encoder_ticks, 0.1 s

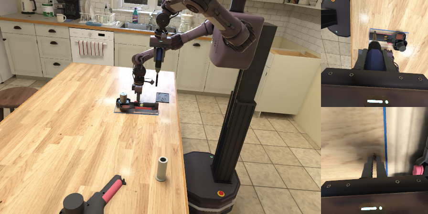R joints 59 12 -81 45 -69 -23 115, 549 -103 16, 0 0 -100, -4 100 0, 8. L joints 125 27 -111 111 -72 27 88, 433 69 366, 1 -5 -100, 100 8 0, 32. Torso joints 805. Base. Camera 428 1251 725, -2 -88 -48, -100 -2 9
2723,2182,1132,2563,1259,1791,3354,8,3469,2355,789,3308,1229,2357,3048,32,805,0,0,2048

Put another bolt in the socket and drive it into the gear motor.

2719,2176,1129,2552,1269,1792,3346,9,3470,2355,790,3308,1227,2358,3049,0,805,0,0,2048
